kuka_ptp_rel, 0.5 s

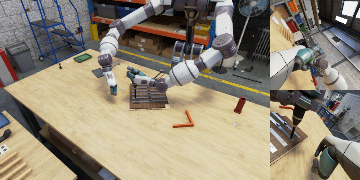R joints 67 50 -63 79 83 -46 -27, 783 -317 59, 0 0 -100, 73 69 0, 1, tips 24 43 133, 27 74 135, 8 54 92. L joints 91 16 -120 75 -112 -50 -75, 677 -230 230, -40 -89 22, -92 39 -7, 0, tips 85 -117 98, 31 -61 103, 7 -53 93. Torso joints 519. Base. Camera 1591 313 844, -70 -39 -60, -47 88 -3

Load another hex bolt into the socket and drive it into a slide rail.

R: GRIP(0.0)
L: PTP_REL {A1 -0.33, A2 -0.26, A3 -0.04, A4 -0.56, A5 -0.19, A6 -0.22, A7 0.12}
